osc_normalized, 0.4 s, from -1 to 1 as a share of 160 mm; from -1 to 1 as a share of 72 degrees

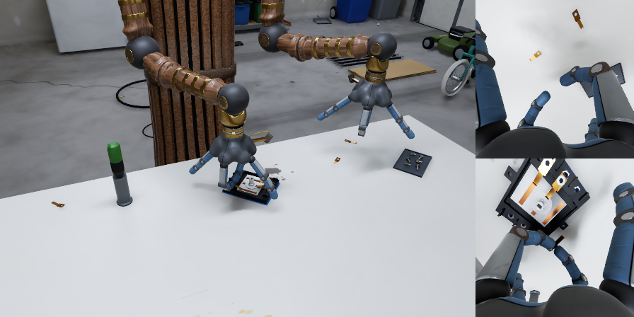R 522 -48 49, 0 -1 -100, 70 -72 1, 5, tips 0 -13 162, 132 0 168, 0 12 161, -138 0 165. L 493 428 129, 0 0 -100, -71 71 0, 34, tips 0 27 163, 146 0 158, 0 -27 163, -146 0 158. Base. Camera 1364 -362 745, -77 30 -56, 36 93 1

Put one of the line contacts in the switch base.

[-0.292, 0.243, -0.009, 0.000, 0.000, 0.000, 0.97, 0.000, 0.000, 0.000, 0.000, 0.000, 0.000, 0.000, 0.000, 0.000, 0.000, 0.000, 0.000, 0.000, 0.000, 0.000, 0.000, 0.000, 0.000, 0.65, 0.000, 0.000, 0.000, 0.000, 0.000, 0.000, 0.000, 0.000, 0.000, 0.000, 0.000, 0.000, 0.000, 0.000, 0.000]
